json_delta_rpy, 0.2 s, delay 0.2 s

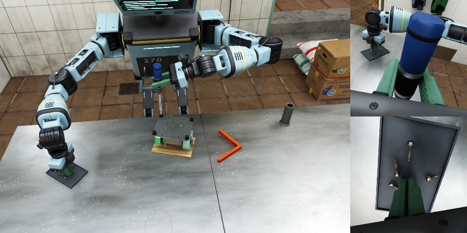R 654 -417 15, 0 0 -100, -98 21 0, 3. L 466 -38 298, 3 -97 -25, -100 -3 0, 31. Base. Camera 1383 -8 948, -74 3 -67, 7 100 -3

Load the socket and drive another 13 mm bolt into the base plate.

{"right": {"grip": 0.00}, "left": {"position": {"x": 0.0, "y": 0.0, "z": -1.0}, "grip": 0.00}}
